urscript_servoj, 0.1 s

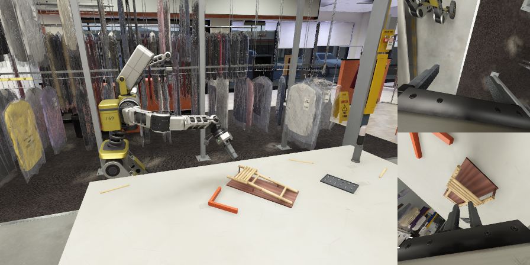R joints 96 64 -106 87 52 -73 -150, 551 -496 139, 40 -52 -76, 8 84 -54, 20. L joints -7 129 24 79 127 -109 6, 361 439 416, 0 0 -100, -1 100 0, 110. Torso joints 341. Base. Camera 130 -1431 630, 23 91 -34, 97 -25 -2
servoj([1.6793, 1.1104, -1.8462, 1.5217, 0.9036, -1.2773, -2.6101]) # right
rq_move(208) # right
servoj([-0.1217, 2.2449, 0.4121, 1.3770, 2.2160, -1.8940, 0.1076]) # left
rq_move(0) # left
set_torso([0.341])
set_base([0.000, 0.000, 0.0000])

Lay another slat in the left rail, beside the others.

servoj([1.6824, 1.1106, -1.7964, 1.4749, 1.0272, -1.2915, -2.5889]) # right
rq_move(115) # right
